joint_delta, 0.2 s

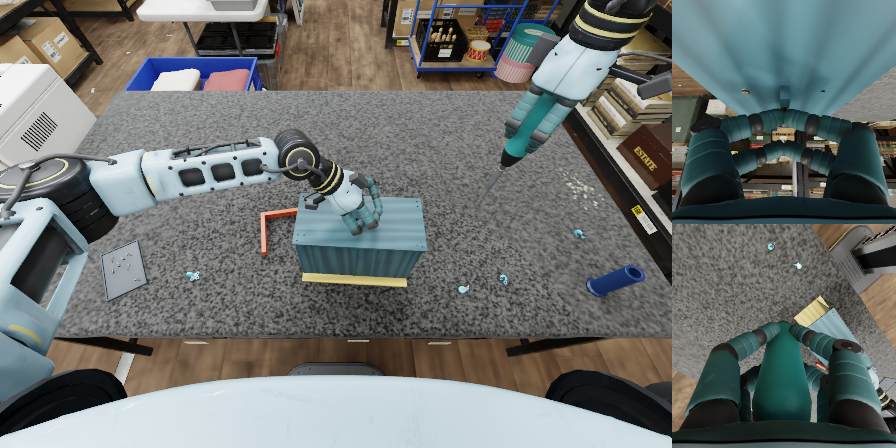R joints 105 61 -83 101 -79 108 87, 456 -291 1158, 0 -1 -100, -71 71 0, 8, tips 21 -11 129, 19 13 129, -19 7 128, -19 -8 128. L joints 74 28 -91 98 -84 46 58, 437 -84 966, -4 -67 -74, 100 -5 0, 0, tips 19 6 109, 19 -6 109, -19 -6 109, -19 6 109. Torso joints 752. Base. Head 0 58. Camera 123 -2 1437, 53 0 -85, 0 -100 0

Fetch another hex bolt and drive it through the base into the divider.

R501500501501501501501492t497522488i500467478m500472479r500528480 L500501501502500500500500t500497497i500505496m500506496r500494496 B500500500
